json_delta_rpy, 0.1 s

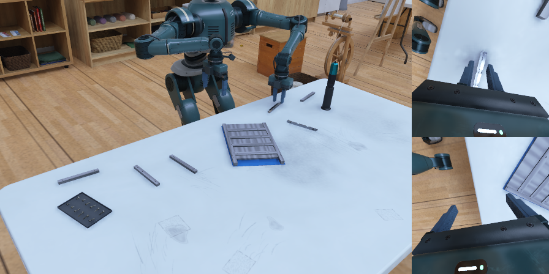R 400 -270 906, 0 0 -100, 100 8 0, 110. L 480 81 788, 1 1 -100, 95 31 1, 29. Base. Camera 1606 -1290 1575, -67 54 -50, 62 79 3

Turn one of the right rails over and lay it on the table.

{"left": {"position": {"x": -0.2, "y": 0.0, "z": -3.4}, "rotation": {"roll": -0.6, "pitch": 0.3, "yaw": 0.3}}}
